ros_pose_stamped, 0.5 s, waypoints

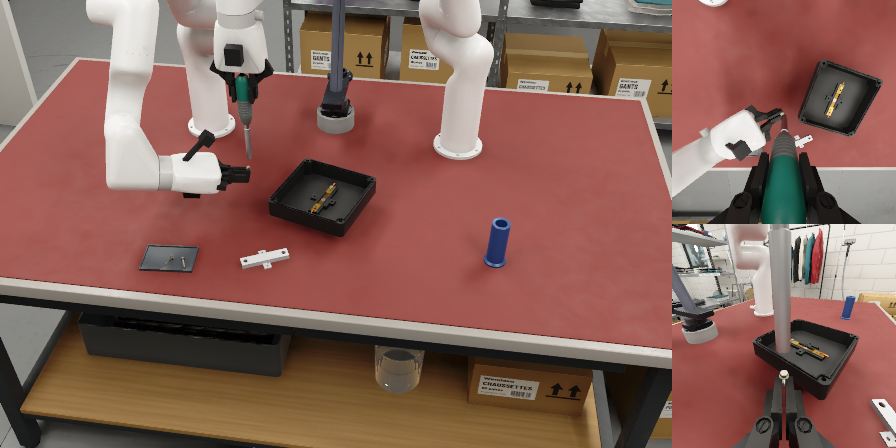R 412 -159 873, -41 88 -23, 91 42 -1, 3. L 399 -133 1083, 1 0 -100, 0 100 0, 30. Camera 1718 254 1869, -76 -11 -64, -15 99 0
right_pose: {position: {x: 0.4122, y: -0.1590, z: 0.8731}, orientation: {x: -0.425, y: -0.658, z: -0.330, w: 0.526}}
right_gripper: {position: 0.0028}
left_pose: {position: {x: 0.3989, y: -0.1334, z: 1.0834}, orientation: {x: 0.001, y: 1.000, z: 0.000, w: 0.004}}
left_gripper: {position: 0.0299}

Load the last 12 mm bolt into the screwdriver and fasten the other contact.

right_pose: {position: {x: 0.4093, y: -0.1533, z: 0.8731}, orientation: {x: -0.425, y: -0.659, z: -0.331, w: 0.525}}
right_gripper: {position: 0.0000}
left_pose: {position: {x: 0.3989, y: -0.1333, z: 1.0794}, orientation: {x: -0.002, y: 1.000, z: -0.002, w: 0.002}}
left_gripper: {position: 0.0002}
